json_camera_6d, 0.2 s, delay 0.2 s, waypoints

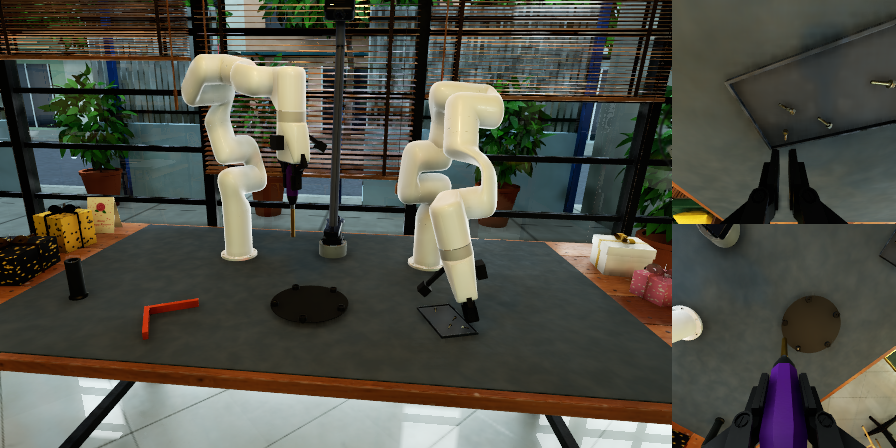R -117 -119 1083, -2 96 30, 62 24 -75, 29. L 323 210 976, 28 93 24, 11 -28 95, 9. Camera 528, 2 -96 -29
{"right": {"position": [-0.117, -0.119, 1.083], "rotation": [0.786, -0.168, 0.595, 0.618, 0.243, -0.748], "gripper": 0.029}, "left": {"position": [0.323, 0.210, 0.976], "rotation": [-0.952, 0.245, 0.182, 0.110, -0.281, 0.953], "gripper": 0.009}}

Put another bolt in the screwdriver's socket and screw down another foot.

{"right": {"position": [-0.118, -0.119, 1.082], "rotation": [0.788, -0.170, 0.592, 0.615, 0.243, -0.750], "gripper": 0.000}, "left": {"position": [0.324, 0.212, 0.977], "rotation": [-0.953, 0.244, 0.182, 0.111, -0.280, 0.954], "gripper": 0.010}}
